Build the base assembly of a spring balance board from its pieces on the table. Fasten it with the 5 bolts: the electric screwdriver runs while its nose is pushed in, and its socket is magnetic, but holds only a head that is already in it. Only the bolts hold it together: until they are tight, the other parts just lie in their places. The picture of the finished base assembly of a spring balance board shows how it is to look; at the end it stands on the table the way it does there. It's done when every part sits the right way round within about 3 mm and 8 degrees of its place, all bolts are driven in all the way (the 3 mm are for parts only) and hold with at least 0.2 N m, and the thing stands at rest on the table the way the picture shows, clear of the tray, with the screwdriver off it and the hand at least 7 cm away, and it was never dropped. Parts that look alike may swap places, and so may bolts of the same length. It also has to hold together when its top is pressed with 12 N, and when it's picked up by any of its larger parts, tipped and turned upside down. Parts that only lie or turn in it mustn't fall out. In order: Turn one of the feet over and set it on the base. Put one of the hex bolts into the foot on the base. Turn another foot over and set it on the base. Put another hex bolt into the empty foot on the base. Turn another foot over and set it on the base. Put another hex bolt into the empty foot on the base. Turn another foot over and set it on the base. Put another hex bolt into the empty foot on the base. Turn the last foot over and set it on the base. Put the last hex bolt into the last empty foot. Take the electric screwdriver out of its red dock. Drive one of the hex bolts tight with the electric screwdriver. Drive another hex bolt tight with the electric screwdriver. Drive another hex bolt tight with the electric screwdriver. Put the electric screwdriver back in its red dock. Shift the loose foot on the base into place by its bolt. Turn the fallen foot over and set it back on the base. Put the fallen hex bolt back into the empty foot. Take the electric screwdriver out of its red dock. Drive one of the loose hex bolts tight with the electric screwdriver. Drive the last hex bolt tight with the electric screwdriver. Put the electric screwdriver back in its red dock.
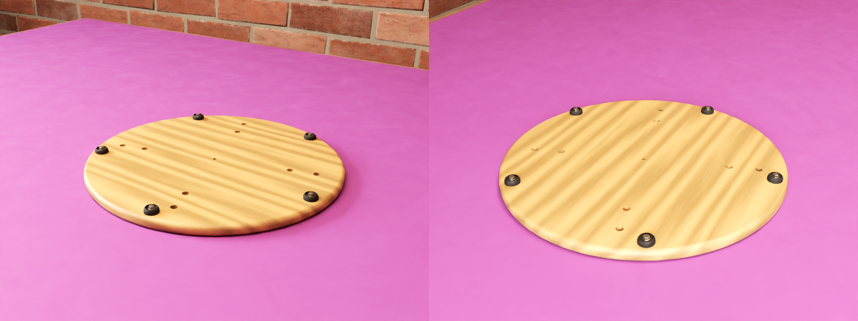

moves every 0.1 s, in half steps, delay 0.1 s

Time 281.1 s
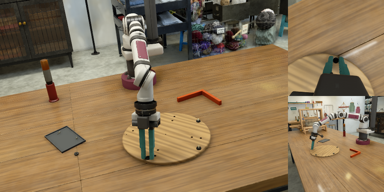C527 R488654451496597475403503525015

hold
hold
hold
hold
hold
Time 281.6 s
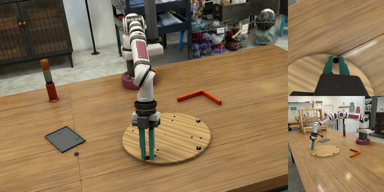C527 R488654451496597475403503525015

hold
hold
hold
hold
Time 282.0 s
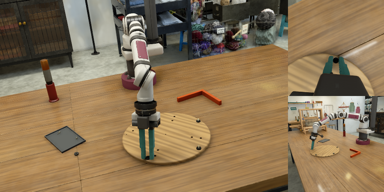C527 R488654451496597475403503525015

hold
hold
hold
hold
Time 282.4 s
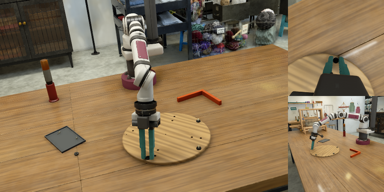C527 R488654451496597475403503525015

R500500500500500500509
hold
hold
hold
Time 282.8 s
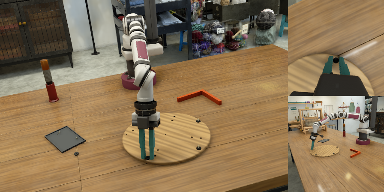C527 R488654451496597475403503525023

hold
R499492502
R497480501500500500494
R482474508503502499500
